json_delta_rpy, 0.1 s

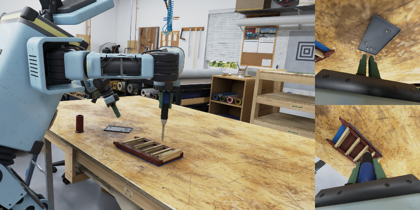R 518 -282 218, -1 0 -100, 87 -49 0, 32. L 518 88 96, 40 -22 -89, 59 80 7, 7. Base. Camera -310 -1119 447, 67 72 -19, 74 -67 6

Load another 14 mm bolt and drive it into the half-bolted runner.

{"right": {"position": {"x": 0.0, "y": -0.7, "z": -0.2}, "grip": 0.00}, "left": {"position": {"x": 0.9, "y": 6.4, "z": -2.5}, "rotation": {"roll": -1.1, "pitch": 4.4, "yaw": 8.3}, "grip": 0.08}}
